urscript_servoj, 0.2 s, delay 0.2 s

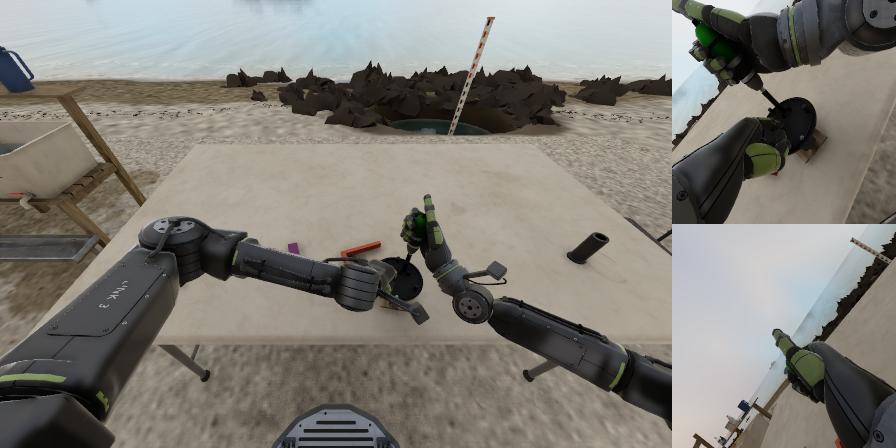R joints 26 58 -58 114 85 32 57, 480 -134 223, 33 92 22, 92 -36 15, 0, tips 69 93 79, 22 47 83, 6 37 73, -11 37 72, -28 43 74. L joints 75 10 -100 110 33 -73 81, 387 -104 61, 2 -3 -100, -87 50 -3, 0, tips 33 -78 95, 29 -110 122, 5 -40 64, -9 -38 59, -22 -37 55. Torso joints 381. Base. Head 0 45. Camera 101 -1 592, 71 0 -71, 0 -100 0
servoj([0.4491, 1.0139, -1.0174, 1.9831, 1.4857, 0.5612, 0.9933]) # right
rq_move(255) # right
set_thumb([0.069, 0.093, 0.079]) # right
set_index([0.022, 0.047, 0.083]) # right
set_middle([0.006, 0.037, 0.073]) # right
set_ring([-0.011, 0.037, 0.072]) # right
set_little([-0.028, 0.043, 0.074]) # right
servoj([1.3055, 0.1729, -1.7499, 1.9204, 0.5733, -1.2807, 1.4118]) # left
rq_move(255) # left
set_thumb([0.033, -0.078, 0.095]) # left
set_index([0.029, -0.110, 0.122]) # left
set_middle([0.005, -0.040, 0.064]) # left
set_ring([-0.009, -0.038, 0.059]) # left
set_little([-0.022, -0.037, 0.055]) # left
set_torso([0.381])
set_base([0.000, 0.000, 0.0000])
set_head([0.0006, 0.7860])

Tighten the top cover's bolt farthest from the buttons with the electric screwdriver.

servoj([0.4480, 1.0182, -1.0123, 1.9917, 1.4935, 0.5598, 0.9932]) # right
set_thumb([0.064, 0.096, 0.080]) # right
set_index([0.022, 0.047, 0.081]) # right
set_middle([0.005, 0.038, 0.070]) # right
set_ring([-0.011, 0.038, 0.069]) # right
set_little([-0.028, 0.043, 0.072]) # right
servoj([1.3043, 0.1667, -1.7542, 1.9038, 0.6052, -1.2804, 1.3953]) # left
set_thumb([0.033, -0.078, 0.094]) # left
set_index([0.028, -0.101, 0.124]) # left
set_ring([-0.010, -0.038, 0.059]) # left
set_base([0.000, 0.000, -0.0002])
